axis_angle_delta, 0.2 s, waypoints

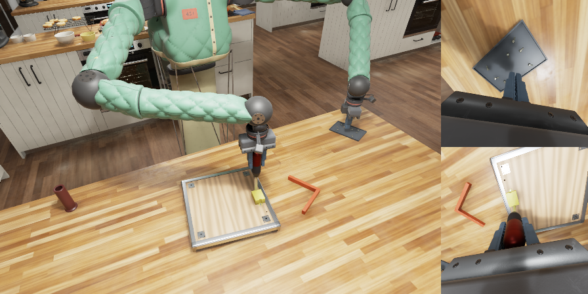R 789 -36 188, 0 0 -100, -17 -99 0, 32. L 604 549 45, 0 0 -100, 88 -48 0, 2. Base. Camera 1390 -357 821, -74 24 -63, 36 93 -7

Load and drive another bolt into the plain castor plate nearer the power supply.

right position: 0.0 0.0 0.7; rotation: 0.88 0.01 -0.48 0.4; gripper: 0.0
left position: 0.0 0.0 0.0; rotation: 0.75 -0.13 -0.64 0.1; gripper: 0.0
base: 0.0 0.0 0.0
